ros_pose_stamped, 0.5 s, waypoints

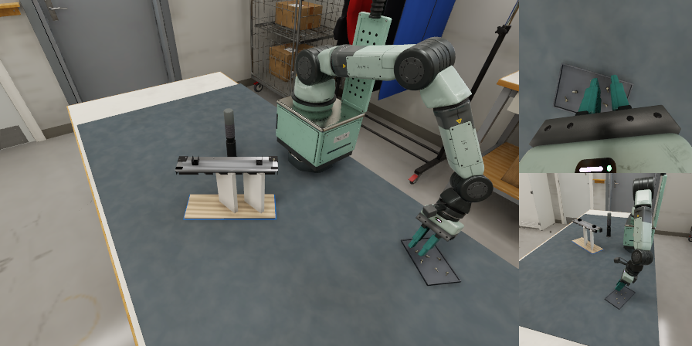R 55 525 794, 41 -1 -91, -2 -100 0, 22. Camera 703 676 1482, -42 -64 -65, -84 55 0
pose: {position: {x: 0.0548, y: 0.5245, z: 0.7938}, orientation: {x: 0.977, y: -0.011, z: 0.211, w: 0.005}}
gripper: {position: 0.0219}

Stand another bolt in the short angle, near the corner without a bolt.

pose: {position: {x: 0.0551, y: 0.5237, z: 0.7889}, orientation: {x: 0.978, y: -0.006, z: 0.210, w: 0.001}}
gripper: {position: 0.0249}
